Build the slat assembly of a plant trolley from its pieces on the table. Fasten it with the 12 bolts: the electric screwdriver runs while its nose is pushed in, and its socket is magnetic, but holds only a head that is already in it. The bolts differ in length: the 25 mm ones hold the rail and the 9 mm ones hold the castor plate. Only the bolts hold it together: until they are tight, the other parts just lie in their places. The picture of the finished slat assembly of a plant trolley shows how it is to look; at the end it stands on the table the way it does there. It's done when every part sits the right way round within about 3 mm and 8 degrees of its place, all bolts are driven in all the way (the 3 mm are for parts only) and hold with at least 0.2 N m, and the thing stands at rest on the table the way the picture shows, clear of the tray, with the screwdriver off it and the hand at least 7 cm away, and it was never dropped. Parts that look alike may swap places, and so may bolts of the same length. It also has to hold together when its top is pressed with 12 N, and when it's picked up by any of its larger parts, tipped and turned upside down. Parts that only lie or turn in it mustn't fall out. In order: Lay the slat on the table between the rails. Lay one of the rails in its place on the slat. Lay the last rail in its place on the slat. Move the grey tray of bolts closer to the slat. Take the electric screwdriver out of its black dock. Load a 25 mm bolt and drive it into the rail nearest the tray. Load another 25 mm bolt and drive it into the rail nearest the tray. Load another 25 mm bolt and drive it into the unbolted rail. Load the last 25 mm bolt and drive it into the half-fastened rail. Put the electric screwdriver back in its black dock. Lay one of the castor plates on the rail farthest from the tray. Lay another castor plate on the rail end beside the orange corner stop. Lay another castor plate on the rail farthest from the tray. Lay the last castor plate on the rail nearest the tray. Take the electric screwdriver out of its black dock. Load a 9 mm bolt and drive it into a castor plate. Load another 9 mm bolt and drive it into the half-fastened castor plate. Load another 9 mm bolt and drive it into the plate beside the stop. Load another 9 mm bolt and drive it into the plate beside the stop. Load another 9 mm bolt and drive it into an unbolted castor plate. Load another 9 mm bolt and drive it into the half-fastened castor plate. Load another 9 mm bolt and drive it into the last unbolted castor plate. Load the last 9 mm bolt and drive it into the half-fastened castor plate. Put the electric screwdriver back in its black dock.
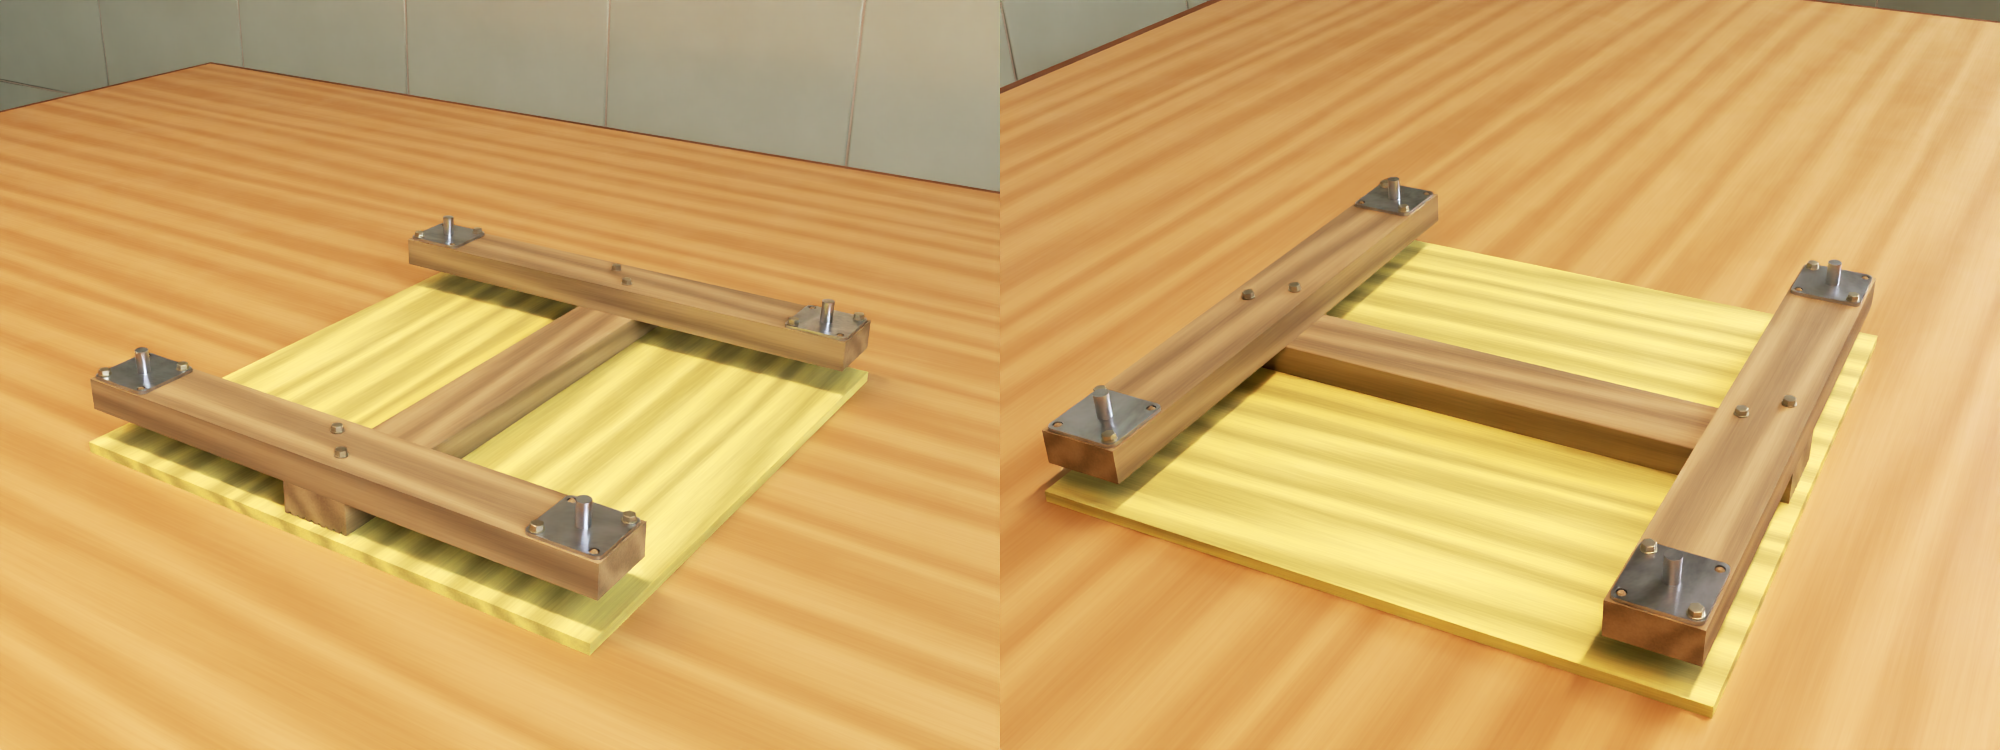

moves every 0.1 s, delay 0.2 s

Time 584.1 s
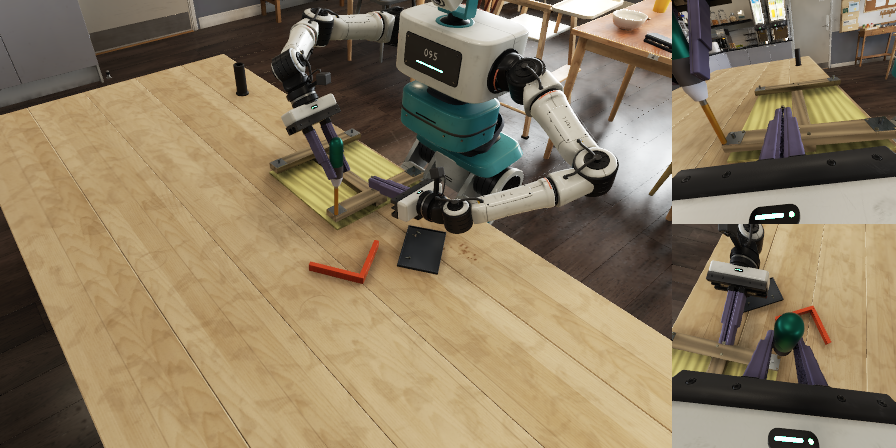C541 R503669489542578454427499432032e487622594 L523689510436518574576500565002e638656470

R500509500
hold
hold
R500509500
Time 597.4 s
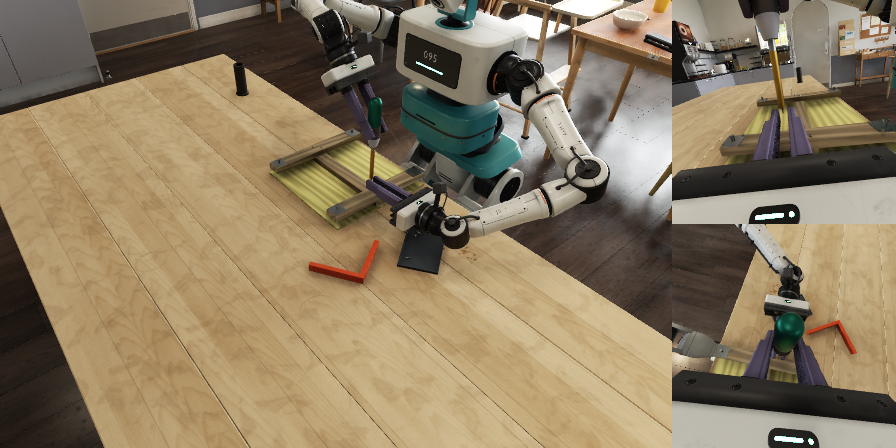C541 R525654508542578455427500432032e482607612 L523690510435503576576499565013e636661471

R477500517500503500500 L507502490508498484500
R469500521500503500500 L507503487511496477500
R464502525500504500500e490502530 L506504486512494472500
R462504527500505500500 L505504487513493470500
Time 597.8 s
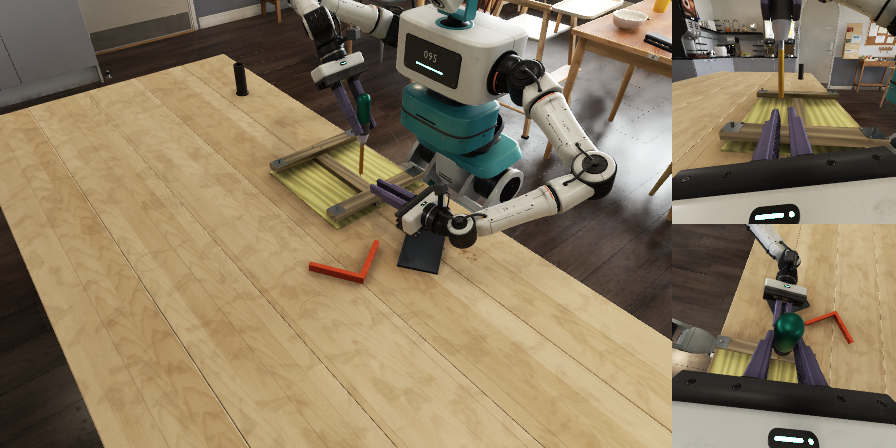C541 R515655515541578453424500435032e478609621 L526691505433510574570474567013e639656471

R461503528500505500500 L505504487514491470500
R459504528501504500500 L505504485515490470500
R459503527501504500500 L505504485515489470494
R459505527501505500500 L506504485514487471500
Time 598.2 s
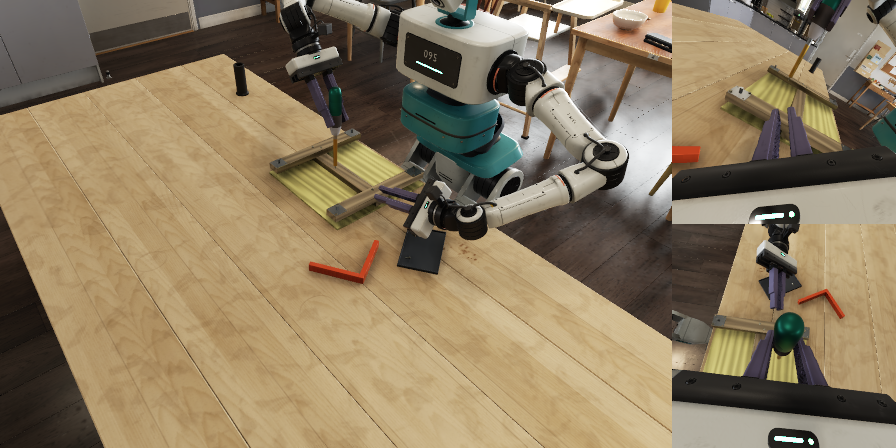C541 R497656528537578450420500440032e475612636 L528692499432527569539434564013e642650470

R460506527500505500500 L506504485514485471500
R461507527500505500500 L505505485514484472500
R462507526500505500500 L503505485514484473500
R463506524500504500500 L503505484514482473500
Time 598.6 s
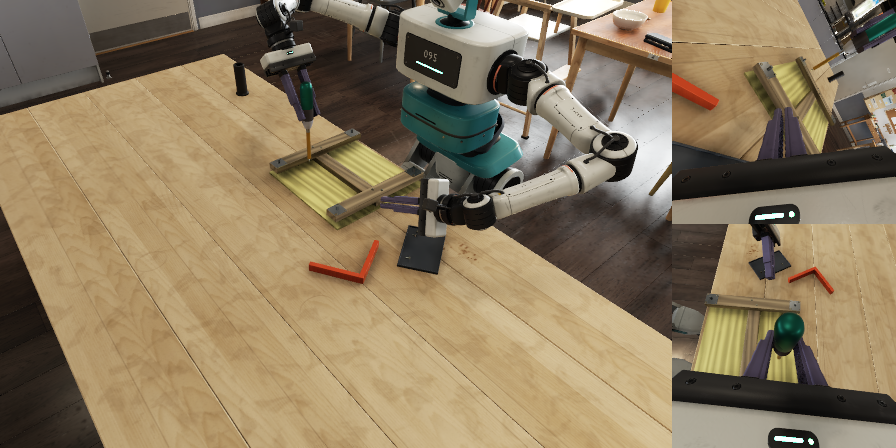C541 R482659538534578448416500446032e474615645 L530694493433541562498415553005e644646470

R466506522500504500500 L504505484514480474500
R472507518500503501500 L505505485513479475500e500489499
R479508512500502501500 L505505486513479475500
R488506507500502500500 L505504485513478476500
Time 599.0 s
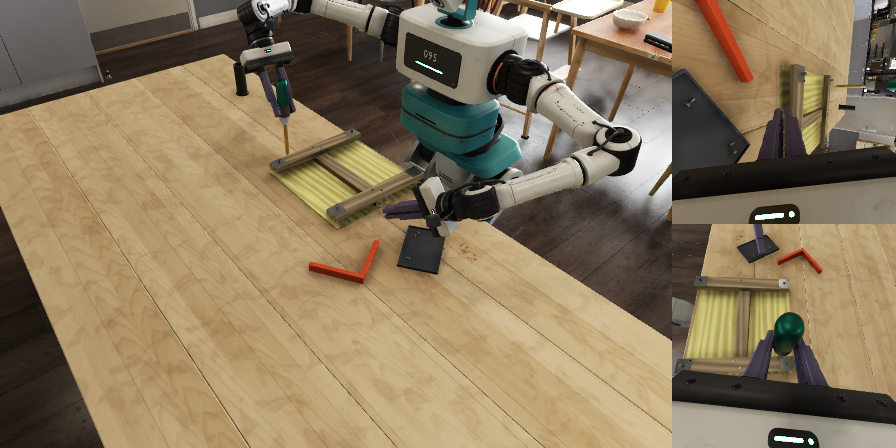C541 R465663550530578445413500452032e473620655 L532697485437557552446419524005e645641470

R495503503 L506505484512476477500
L506504484511475478500
L506503484511474479500
L506504484511473480500
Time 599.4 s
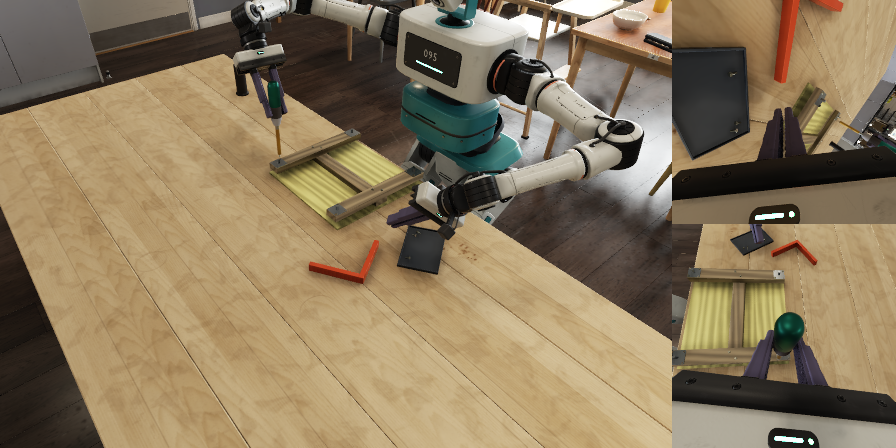C541 R462665551529578445412500453032e473621656 L534699478442570542420442486005e644637470

L506504484510472480500
L505504484509472481500e494489499
L504504484508471483500
L505505484508470484500
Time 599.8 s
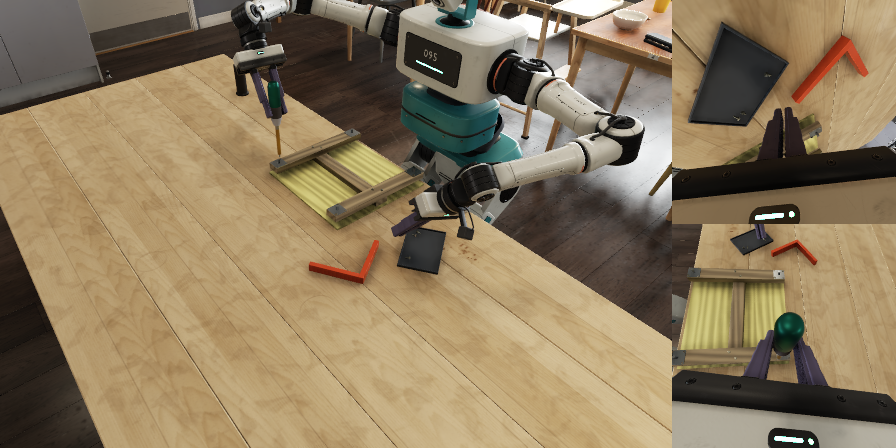C541 R462665551529578445412500453032e473621656 L537701471450581531422472444005e642634470

L505506486507471485500
L504507487505474487500
L503507490504479490500
L502506494503486494500
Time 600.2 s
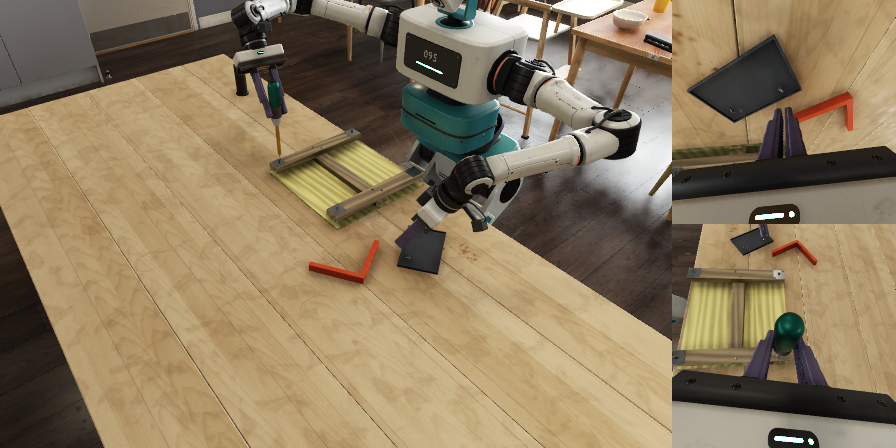C541 R462664551529578445412500453032e473621656 L539703465458589519449494414005e639631469

L501504498501492497500
hold
L500500500500499500500
L500500500
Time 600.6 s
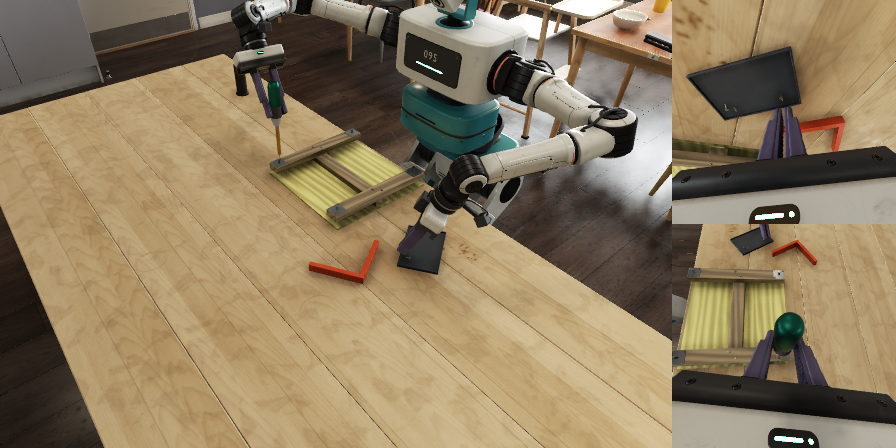C541 R462664551529578445412500453032e473621656 L539705463461591515462499407005e638630469

hold
hold
hold
hold
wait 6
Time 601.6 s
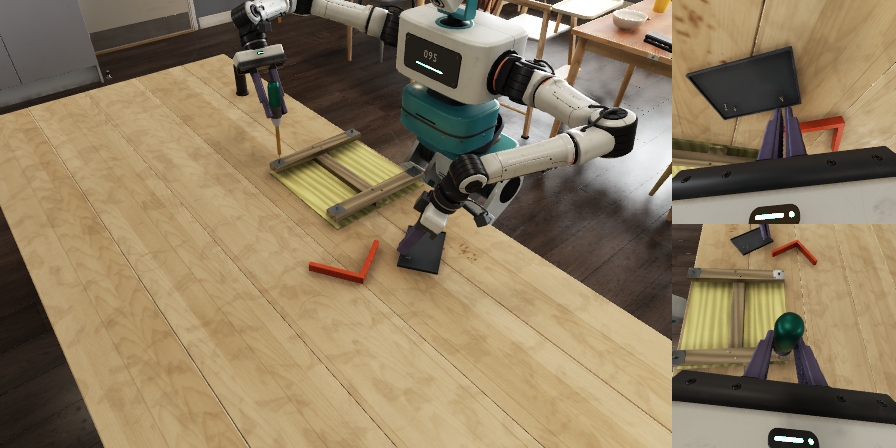C541 R462664551529578445412500453032e473621656 L539705463461591515463499407005e638630469

hold
hold
hold
hold
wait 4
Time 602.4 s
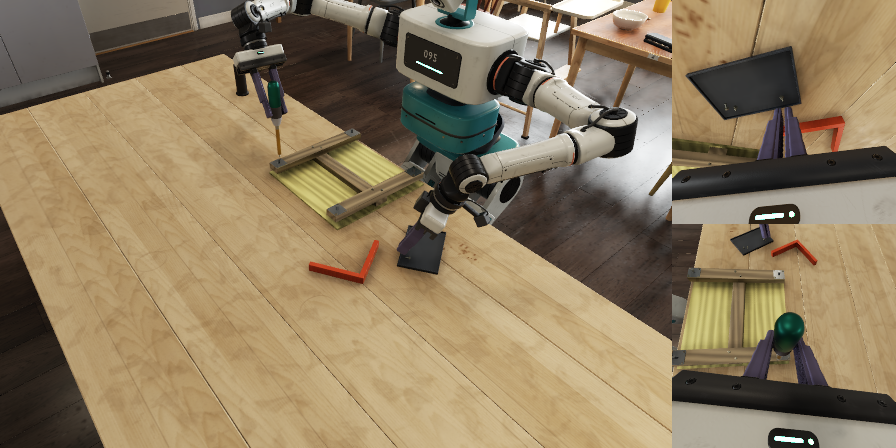C541 R462664551529578445412500453032e473621656 L539705463461591515463499407005e638630469

hold
hold
hold
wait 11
R500501500 L500501500499499498500
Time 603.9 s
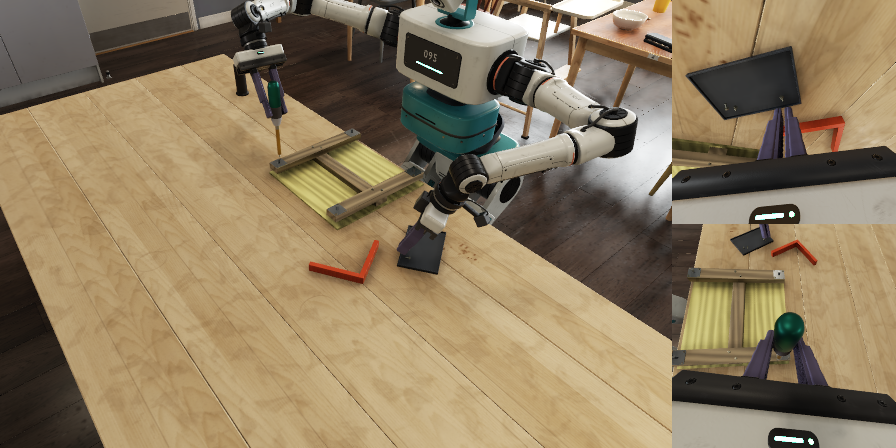C541 R462664551529578445412500453032e473621656 L539705463461591515463499407005e638630469

R501503500 L501503499498497494500
R501505500 L501504499497495490500
R500505500 L502504498496494489500e479487498
R499503500 L502504498497495491500
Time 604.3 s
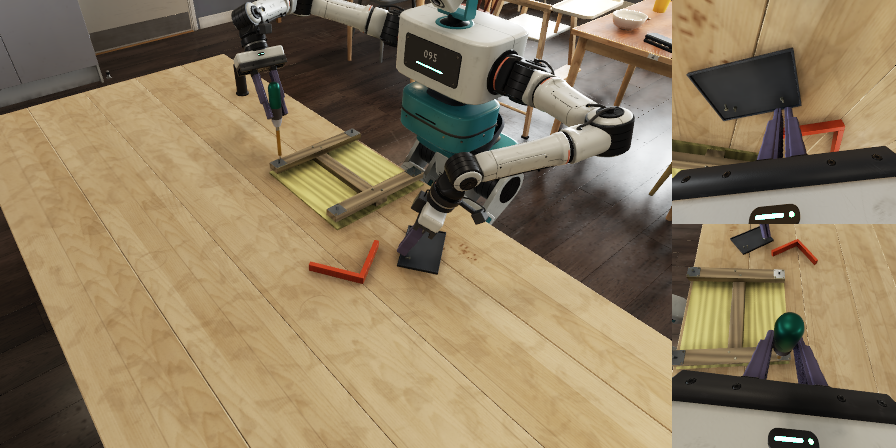C541 R462666551529578445412500453032e473622656 L540706463466593512466500406005e636630468

L501505499
L501507500
R501499499 L501508500
R501499500 L501506500
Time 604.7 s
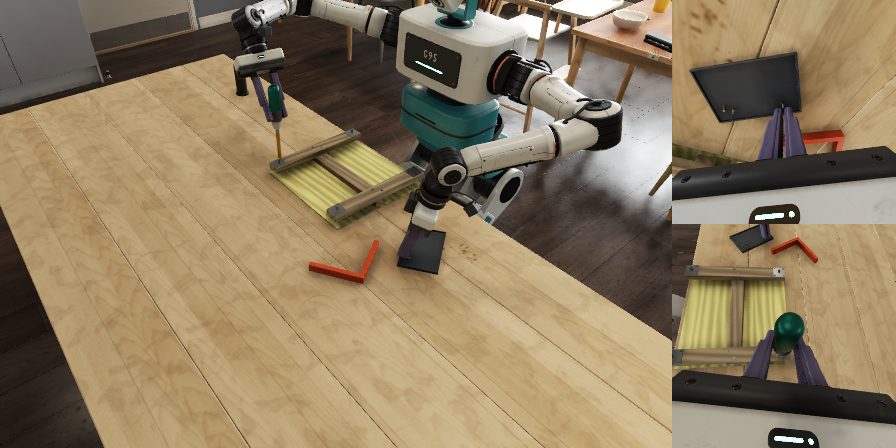C541 R462667551529578445412500453032e473622656 L540709463475597507471500404005e629626468

R502499501 L502502499
R501499502 L503500499
R500499502 L505499498
L505499498499500498500
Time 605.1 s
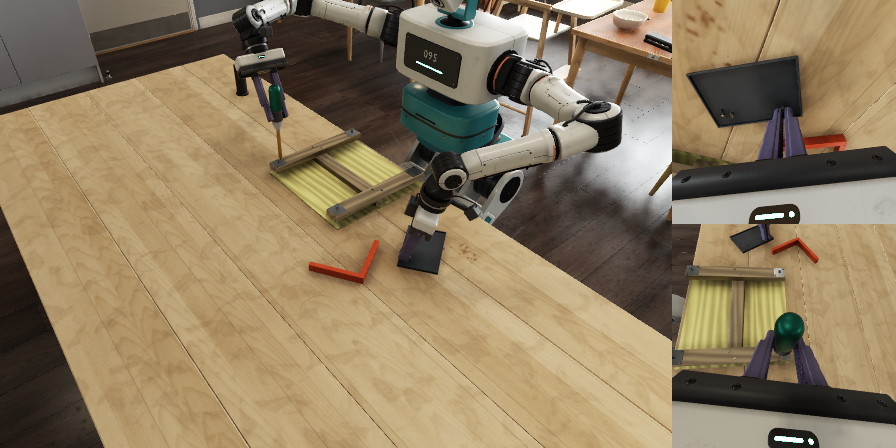C541 R462667551529578445412500453032e473622657 L541710462475597507471500404005e630627468

R499499500 L504500499499500496500
L502501499498500495500
R499500499 L501501499498500493500
R500500499 L499500500498500492500
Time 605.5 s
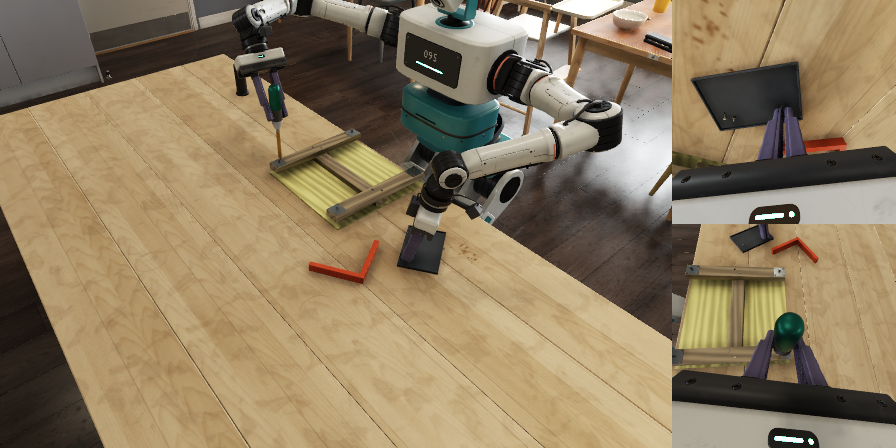C541 R462667552529578445412500453032e473622657 L543710462479598506471500404005e629626468

L500501501498500492500
R501499501 L501501501497500492500
L500501500497500492500
R500499500 L500501499498500493500
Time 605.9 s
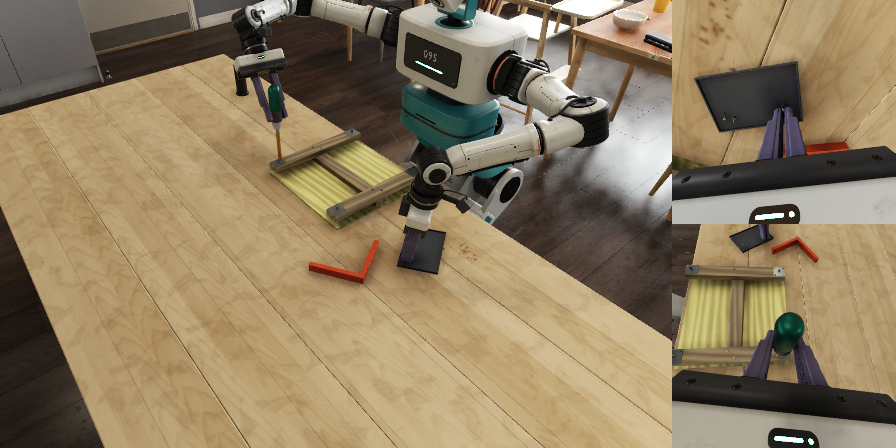C541 R462667551529578445412500453032e473622656 L543711462492600502471500404005e620624468

L500501500499500495500
L501500500499500497500
L503500500
L503500499
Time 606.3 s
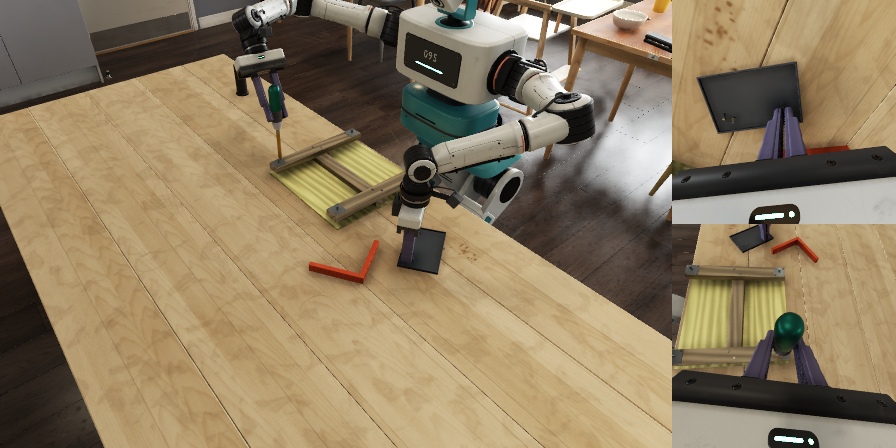C541 R462667551529578445412500453032e473622656 L543711462500600500471500404005e614622468

L502501499
L501501499
L501501499500500500495
hold
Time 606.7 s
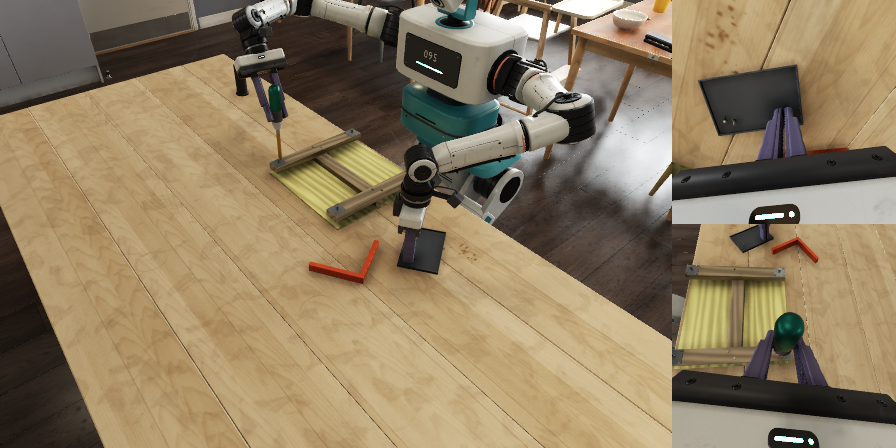C541 R462667551529578445412500453032e473622656 L544711461500600499471500404005e615622468

L501501500
hold
hold
hold
hold
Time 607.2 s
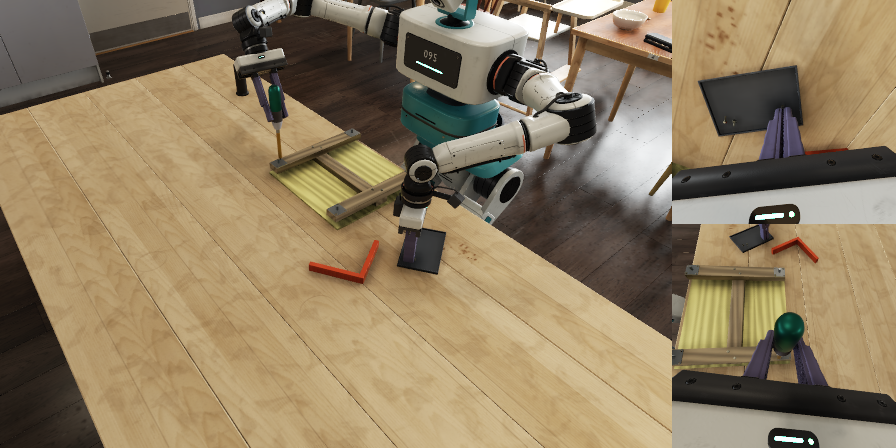C541 R462667551529578445412500453032e473622656 L544711461500600499471499404002e615622468

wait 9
L500500500500501500500
R500501500 L500497501501502501500
R500502500 L499494503502506502500
R500502501 L498491505503512504500
R500503501 L496490508504519506500
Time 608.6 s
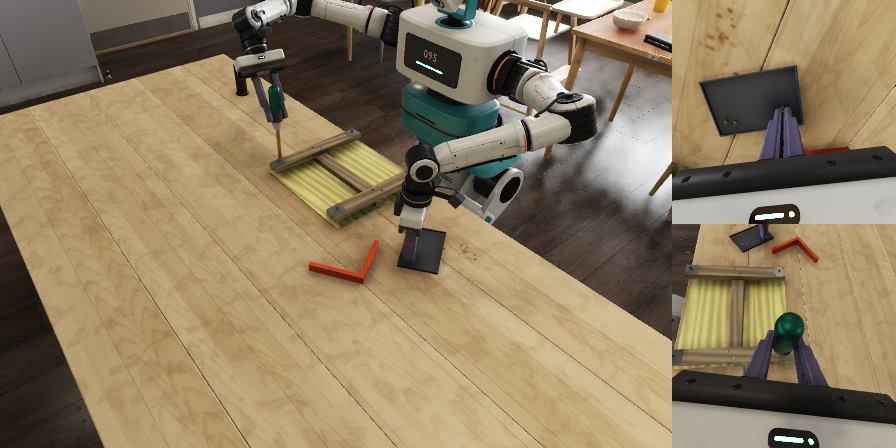C541 R462668551529578445412500453032e473622656 L544710462499600500468500405002e616622468

R500505501 L494490510505526508500
R500506501 L494491512506530510500
R500506501 L494492514506532512500e515506500
R500506500e500498499 L494493515505532513500
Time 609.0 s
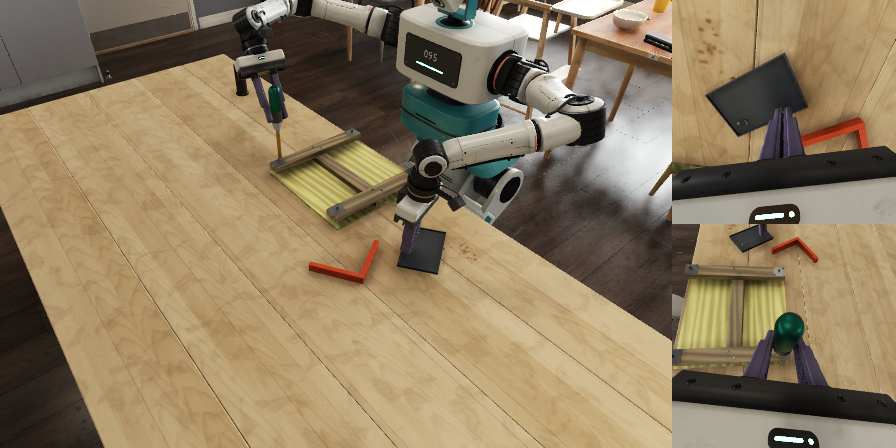C541 R462668552529578444412500453032e473623657 L542706465491599509439501421002e620624468

R499506500 L494493515504532514500
R499505499 L494494516503532516500
R500506499 L494495517502531517500
L494494516500531518500
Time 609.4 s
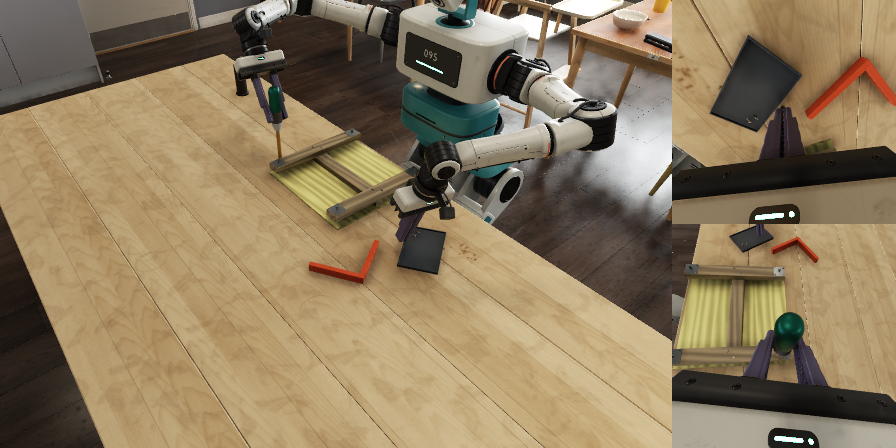C541 R462669552530578445412500453032e473622657 L539702473477594525407487465002e628628467

R501505500 L494494515499530519500
L493494515499529521500
R501506501 L493495515498528522500
R500506501 L494495515497528522500
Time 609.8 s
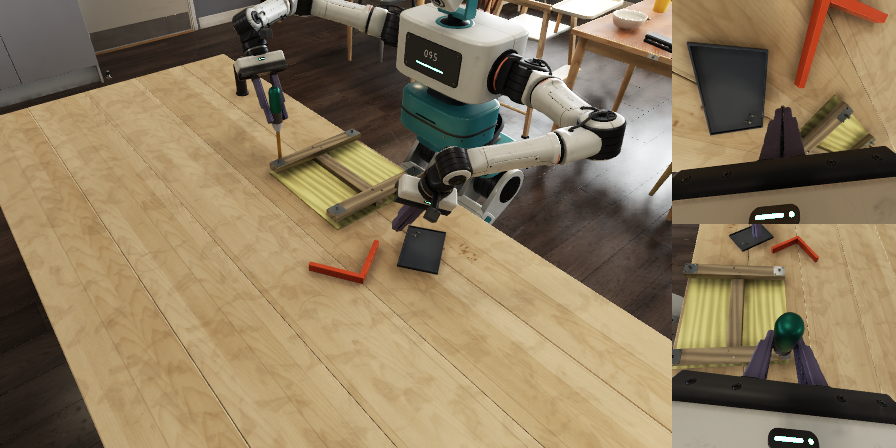C541 R462669551529578445412500453032e473622657 L537700479466587536407463504002e632631467

R499506502 L494495516496527523500
L493495516495526524500
R499506501 L493494515494525525500
L493493515494523526500
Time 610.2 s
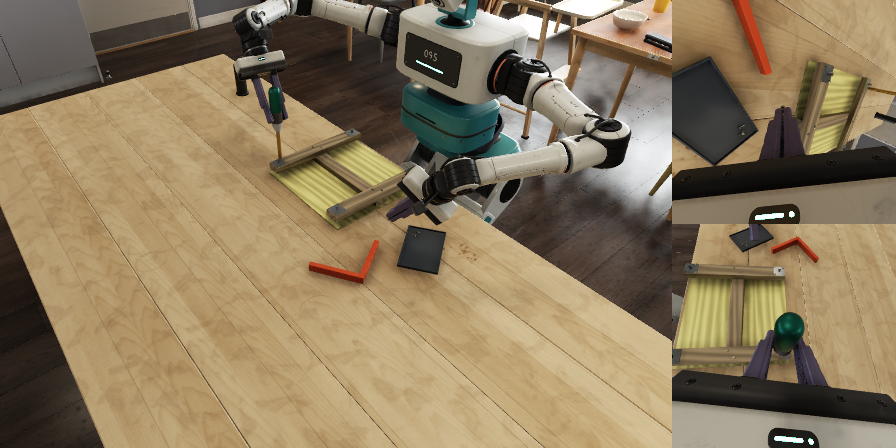C541 R462669552529577444412499453032e473623657 L533697487455574550440433545002e637637468

R499505500 L494493515493522527500
R499505499 L494493515492521528500
L494494515491520529500
R500506500 L494494515491519529500
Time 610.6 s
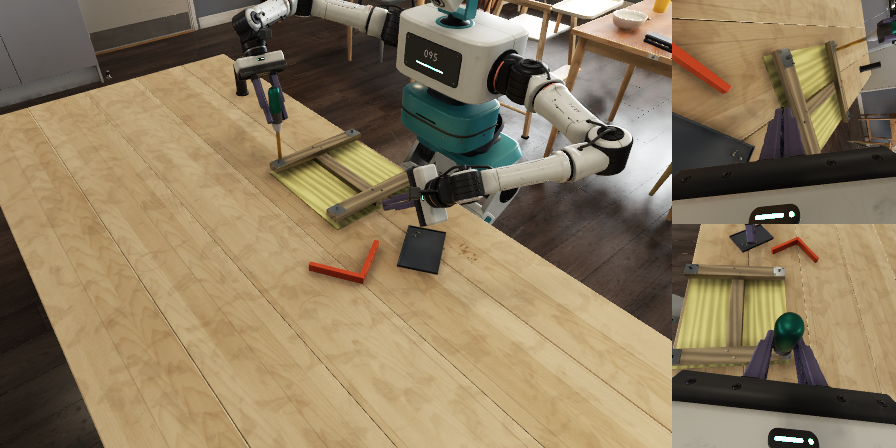C541 R462669552530578444412500453032e473623657 L531694494446559560490425565002e639642469

R501506501 L494494515490517530500
L494495514489515531500e502508501
R500506501 L494495514489514531500
L494494513489513531500
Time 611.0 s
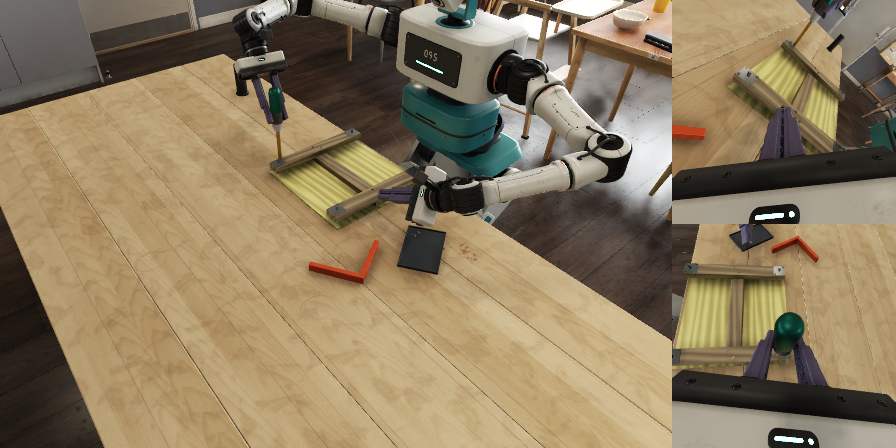C541 R462669552529578444412499453032e473623657 L528691501440543567539442572002e641646469

R500507501 L494496513489511531500
L493498513489509529500
L492499512490507525500
L493501510493505518500
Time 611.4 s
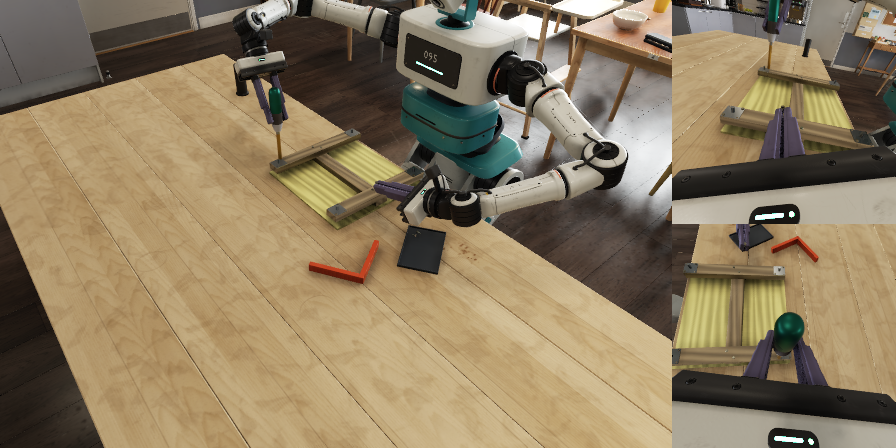C541 R462669552529578444412499453032e473623657 L526689506436527572568476569002e641650470

R500507500 L495502507496503511500
L496502505498501505500
L498501502499500502500
R500507501
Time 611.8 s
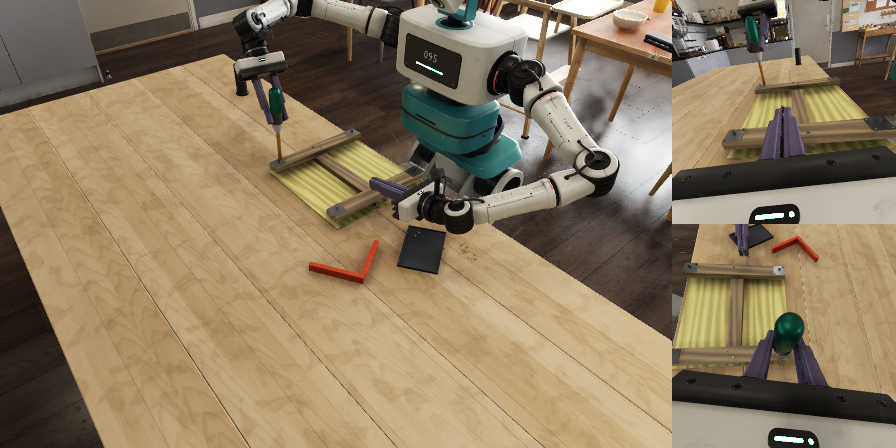C541 R462669552529578444412500453032e473623657 L523690510436518574575499566002e638656470

hold
hold
R500507501
R499508501
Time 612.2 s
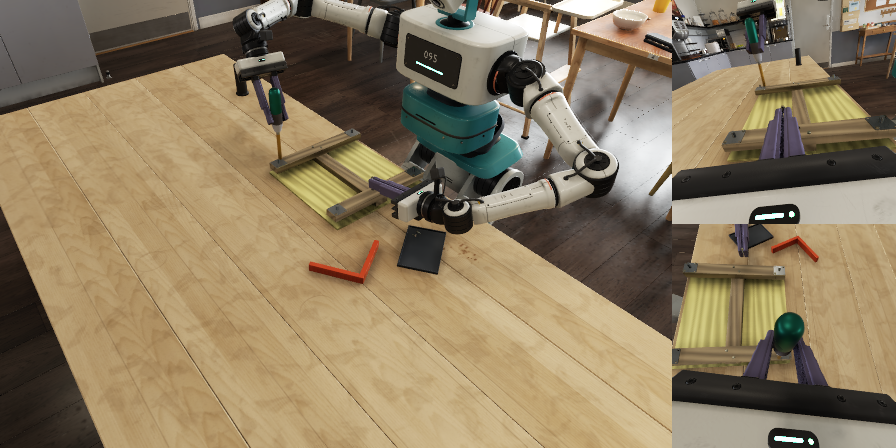C541 R462670552529578444412499453032e473623657 L523690510435518574575501566002e638656470

hold
R500508501
R500509501
hold
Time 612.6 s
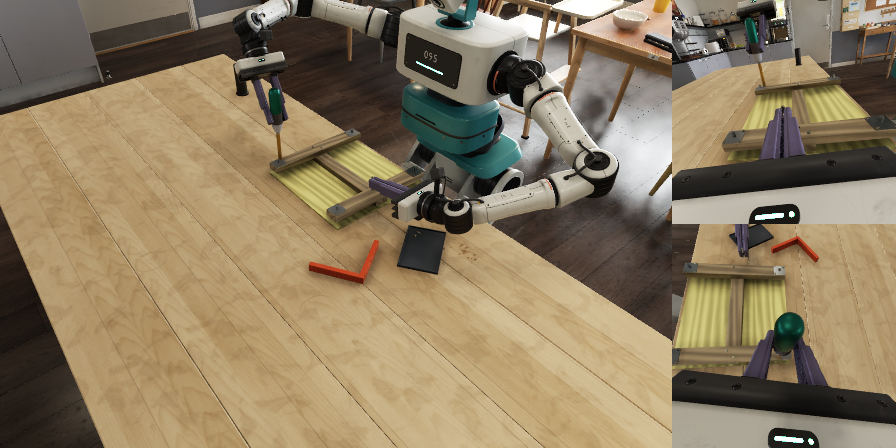C541 R462670552529577444412499453032e473624657 L523690510435518574575500566002e638656470

hold
hold
hold
hold
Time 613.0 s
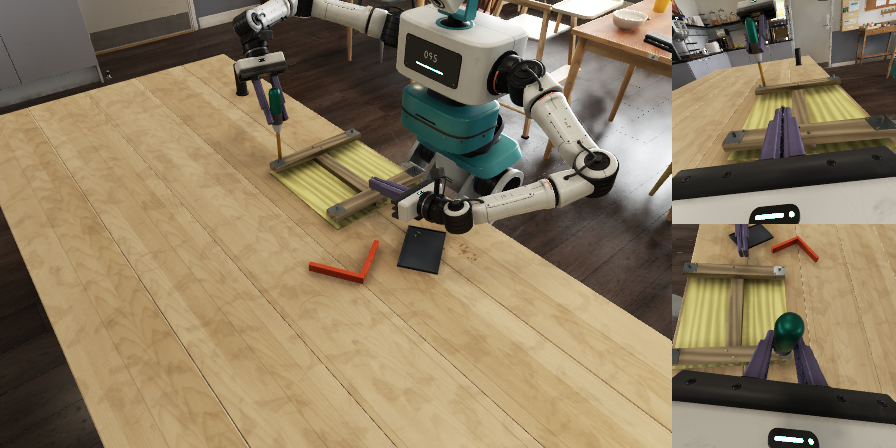C541 R462670552529577444412499453032e473624657 L523690510435518574575500566002e638656470

hold
hold
hold
hold
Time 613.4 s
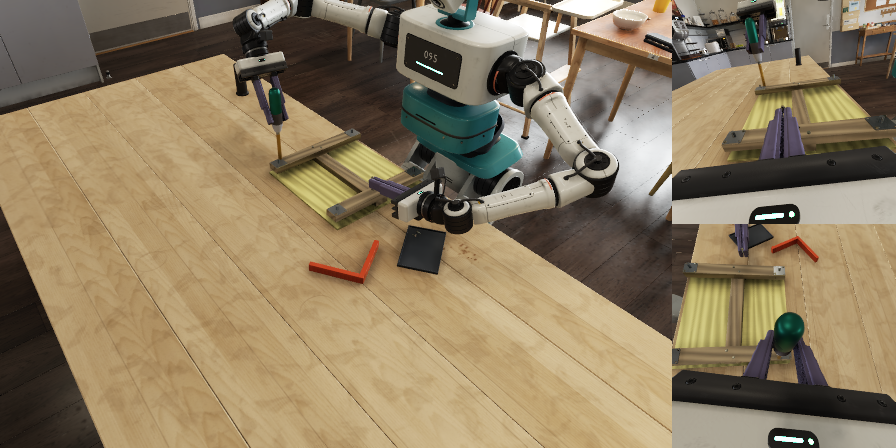C541 R462670552529577444412499453032e473624657 L523690510435518574575500566002e638656470

hold
hold
hold
hold
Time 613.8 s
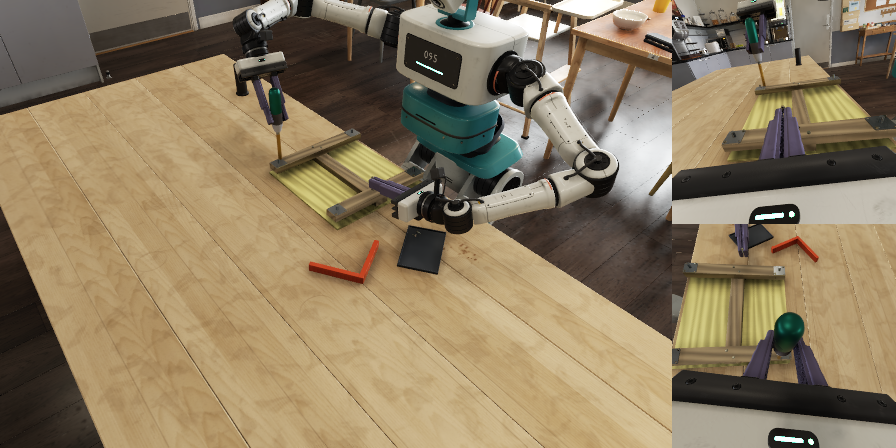C541 R462670552529577444412499453032e473624657 L523690510435518574575500566002e638656470

hold
hold
R500508501
R500506500502499500500
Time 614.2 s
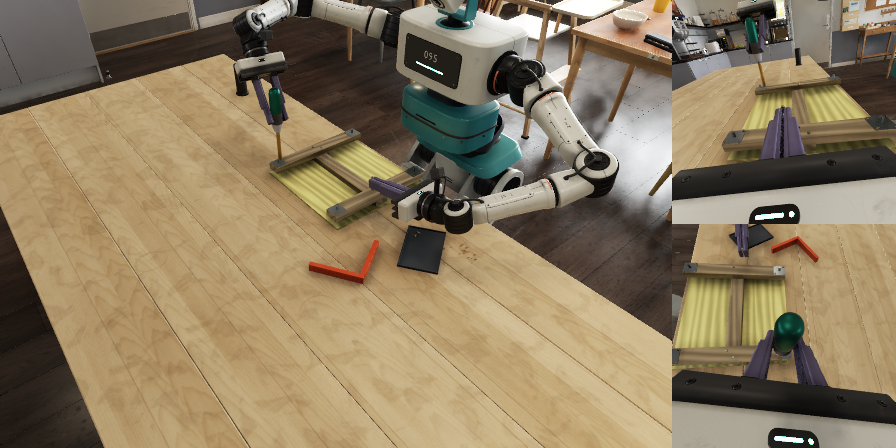C541 R462670552529577444412499453032e473624657 L523690510435518574575500566002e638656470

R500502500502498500500
R500499500501497500500
R500498500501497500500
R500498500
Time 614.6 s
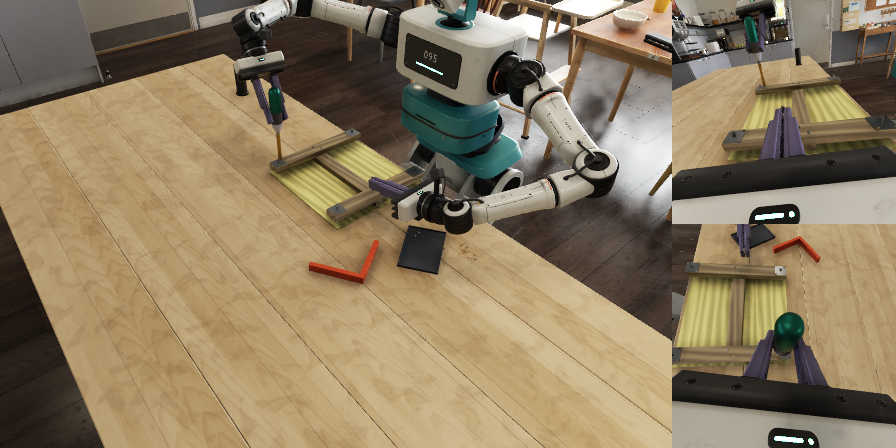C541 R462669552530578445413500451032e473623656 L523690510435518574575500566002e638656470

R500496500
R500494500
R500492500
hold
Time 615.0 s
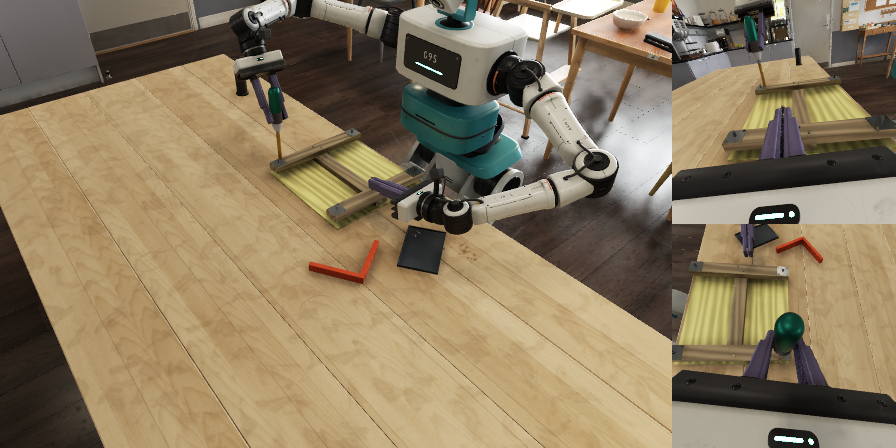C541 R462668551532578446414500450032e473623655 L523690510435518574575500566002e638656470

hold
hold
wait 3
R501498499
R503496498500499500500
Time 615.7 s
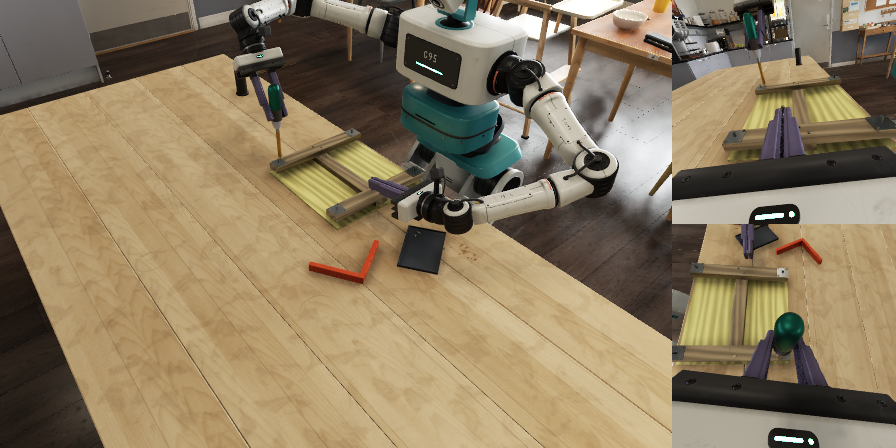C541 R462667551532578446414500450032e473622655 L523690510435518574575500566002e638656470

R508492495
R514488491500499500500
R522486485500498500500
R530485479499497500500
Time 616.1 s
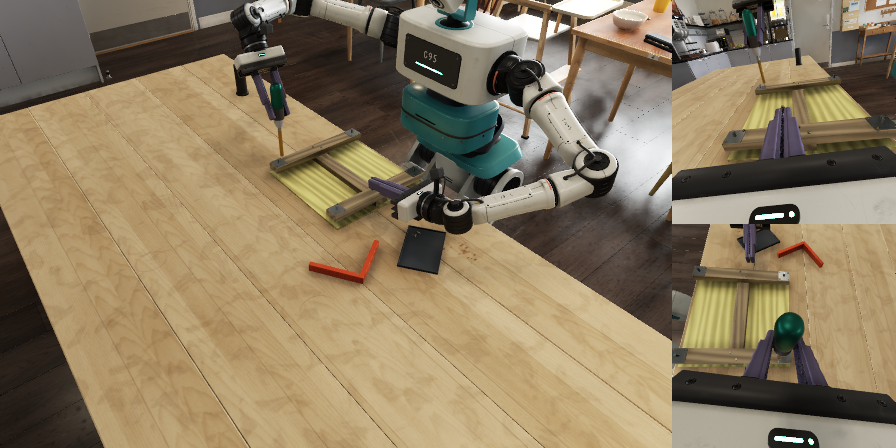C541 R465664549532578447414500448032e473621653 L523690510435518574575500566002e638656470

R536485476499496500500e502486483
R541485475500496500500
R543485473500496500500
R542486473500496500500
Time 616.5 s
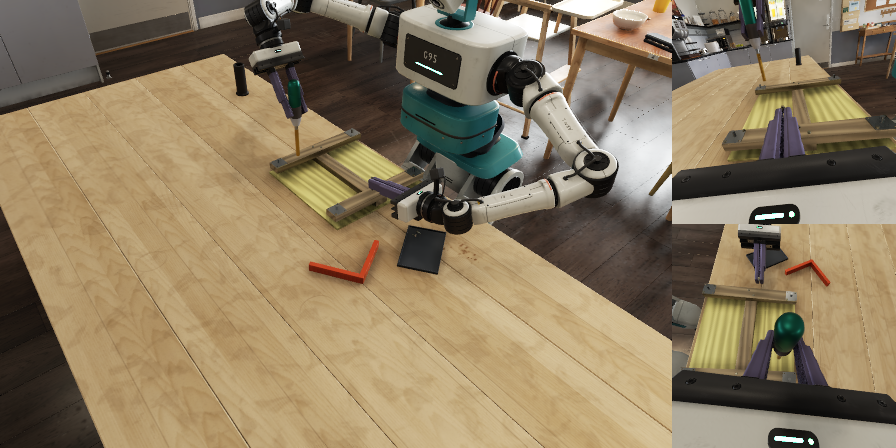C541 R478658540534578448417500444032e473617648 L523690510435518574575500566002e638656470

R540487473500496500500
R541488471499496500500
R542487470499496500500
R541486471500496499500
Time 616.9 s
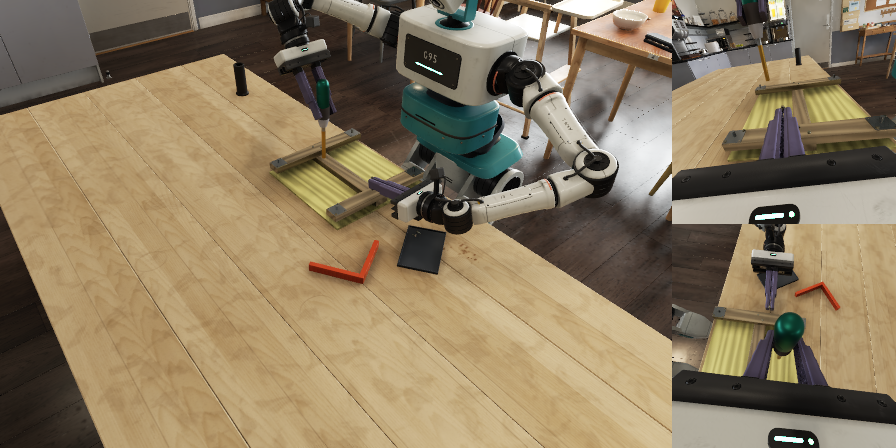C541 R499652526538579451421500439032e476609633 L523690510435518574575500566002e638656470

R540488473499496499500
R539493474499496500500
R534498478499497500500
R526502483499498500500
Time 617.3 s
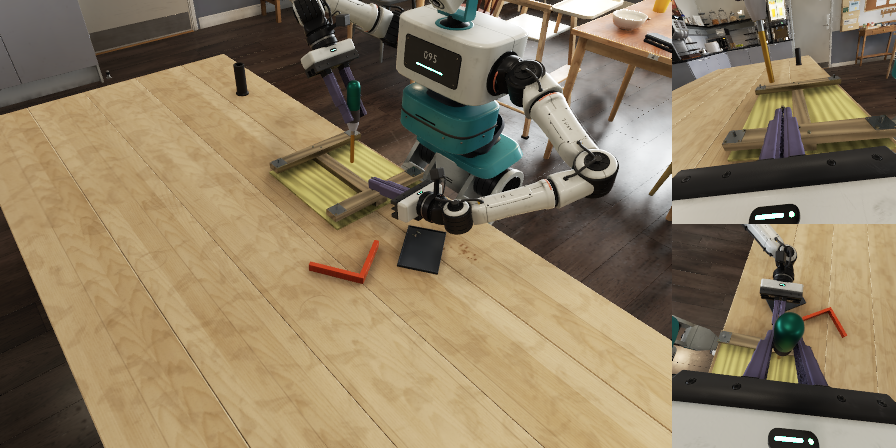C541 R517648513541579454425500434032e481605619 L523690510435518574575500566002e638656470

R516505490
R508506495500499499500
R504505499
hold
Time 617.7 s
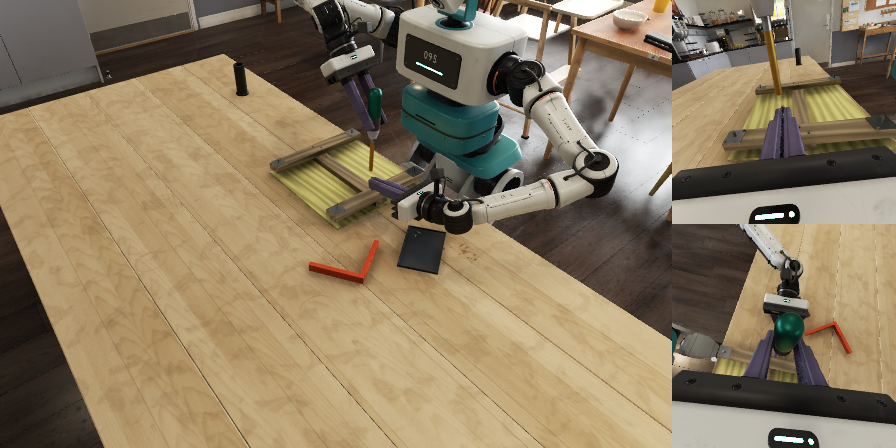C541 R525650508542578454427500432032e484605612 L523690510435518574575500566002e638656470

hold
hold
hold
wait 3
R500500500
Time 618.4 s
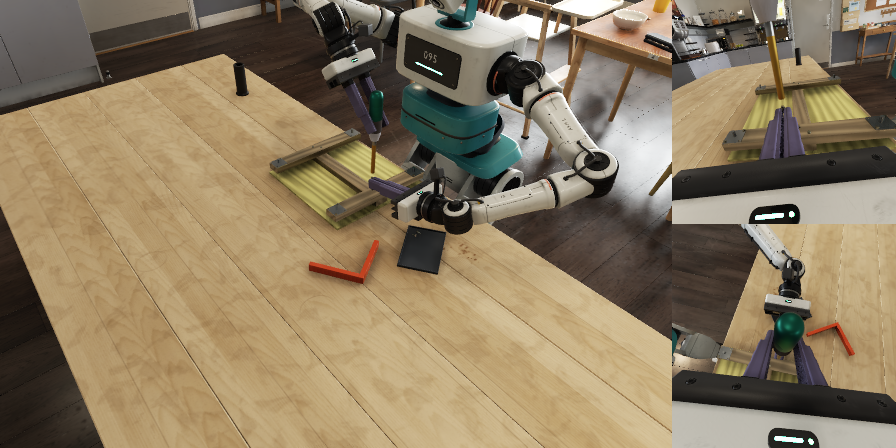C541 R526650508543578455427500432032e483605612 L523690510435518574575500566002e638656470

R499502500
R499504500
R500505500
R500506500
R499506500
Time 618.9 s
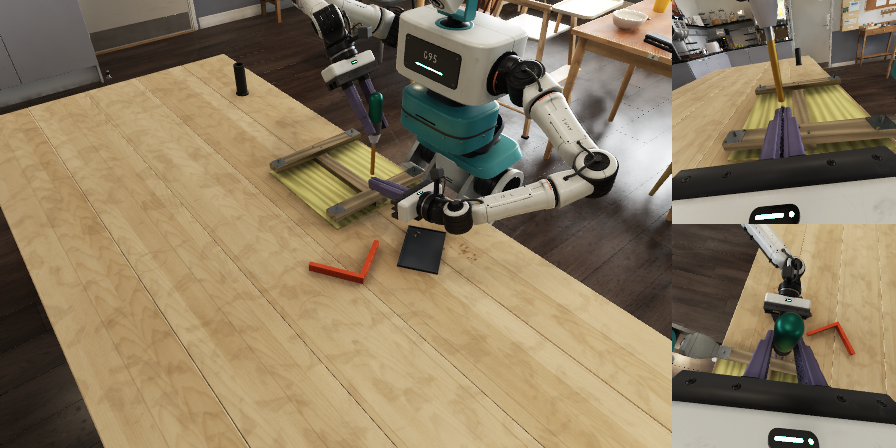C541 R526652508543578455427500432032e483606612 L523690510435518574575500566002e638656470

R499506501
R499505501
R499506501
R500506500
